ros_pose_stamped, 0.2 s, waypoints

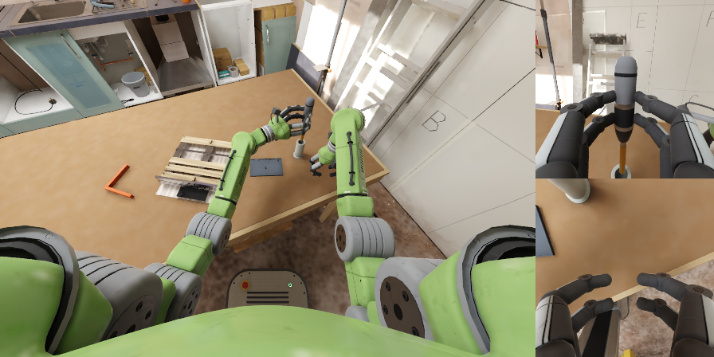R 510 -224 850, 2 0 -100, -4 -100 0, 30, tips 18 -23 131, 18 23 131, -18 23 131, -18 -23 131. L 664 -141 995, 50 -86 6, -87 -50 1, 20, tips 18 19 145, 18 -18 145, -18 -18 145, -18 19 146. Base. Head 0 58. Camera 103 -1 1456, 53 0 -85, 0 -100 0
right_pose: {position: {x: 0.5102, y: -0.2240, z: 0.8500}, orientation: {x: -1.000, y: 0.019, z: -0.011, w: 0.000}}
right_gripper: {position: 0.0302}
right_thumb: {thumb_x: 0.0184, thumb_y: -0.0232, thumb_z: 0.1308}
right_index: {index_x: 0.0184, index_y: 0.0230, index_z: 0.1305}
right_middle: {middle_x: -0.0184, middle_y: 0.0232, middle_z: 0.1306}
right_ring: {ring_x: -0.0184, ring_y: -0.0229, ring_z: 0.1305}
left_pose: {position: {x: 0.6637, y: -0.1405, z: 0.9950}, orientation: {x: 0.595, y: -0.337, z: 0.629, w: 0.369}}
left_gripper: {position: 0.0203}
left_thumb: {thumb_x: 0.0183, thumb_y: 0.0188, thumb_z: 0.1451}
left_index: {index_x: 0.0184, index_y: -0.0175, index_z: 0.1453}
left_middle: {middle_x: -0.0184, middle_y: -0.0185, middle_z: 0.1454}
left_ring: {ring_x: -0.0184, ring_y: 0.0192, ring_z: 0.1455}
base: {forward: 0.0000, left: 0.0000, turn_left: 0.000}
head: {pan: 0.000, tilt: 1.011}

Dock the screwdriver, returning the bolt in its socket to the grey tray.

right_thumb: {thumb_x: 0.0184, thumb_y: -0.0224, thumb_z: 0.1308}
right_index: {index_x: 0.0184, index_y: 0.0231, index_z: 0.1304}
right_middle: {middle_x: -0.0184, middle_y: 0.0233, middle_z: 0.1305}
right_ring: {ring_x: -0.0184, ring_y: -0.0234, ring_z: 0.1305}
left_pose: {position: {x: 0.6635, y: -0.1400, z: 0.9754}, orientation: {x: 0.595, y: -0.337, z: 0.629, w: 0.369}}
left_gripper: {position: 0.0055}
left_thumb: {thumb_x: 0.0187, thumb_y: -0.0093, thumb_z: 0.1301}
left_index: {index_x: 0.0184, index_y: 0.0227, index_z: 0.1214}
left_middle: {middle_x: -0.0184, middle_y: 0.0253, middle_z: 0.1145}
left_ring: {ring_x: -0.0184, ring_y: -0.0232, ring_z: 0.1203}
